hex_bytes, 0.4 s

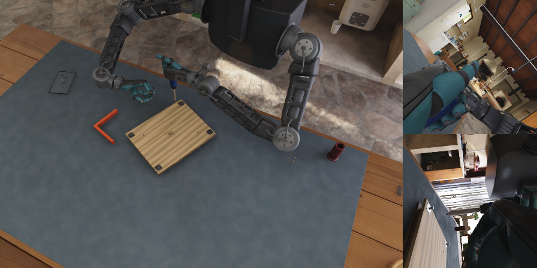R -223 1050 850, 58 57 -59, 82 -37 45, 0, tips 17 39 106, 19 54 107, 7 43 69, -10 40 64. L -140 887 954, -36 -4 93, 93 5 36, 0, tips 65 -96 79, 22 -35 70, 5 -35 72, -11 -32 69. Base. Camera 1172, 0 84 54, 100 0 0

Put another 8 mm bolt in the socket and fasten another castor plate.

96F725618A96A37CC1FFF7FF7F280380280C8038017FF8238008008006A58A6857897806800FFF800800800800800800800800800800800800800800800
